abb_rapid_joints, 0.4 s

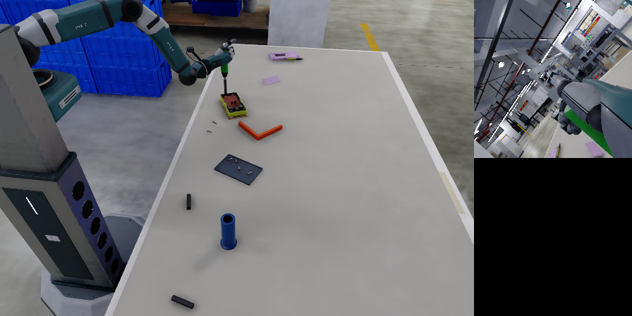R joints 44 75 79 -73 91, 623 -504 995, 98 -12 14, -13 -99 9, 0, tips 67 94 79, 22 42 76, 5 41 74. Torso joints 710. Base. Camera -722 -729 1551, 74 10 -66, 13 -99 0
MoveAbsJ [44.4,75.1,78.8,-73.3,90.6], vmax, fine, tool0;
g_MoveTo 0.0;
Set_thumb [67.3,94.2,79.1];
Set_index [21.6,42.3,76.1];
Set_middle [4.6,41.4,74.4];
Set_torso [710.3];
Set_base [0.0,0.0,0.0];

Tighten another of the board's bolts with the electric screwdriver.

MoveAbsJ [44.4,76.0,78.0,-73.1,90.4], vmax, fine, tool0;
Set_thumb [63.7,95.7,79.5];
Set_index [22.0,42.5,69.7];
Set_middle [4.8,42.8,67.2];
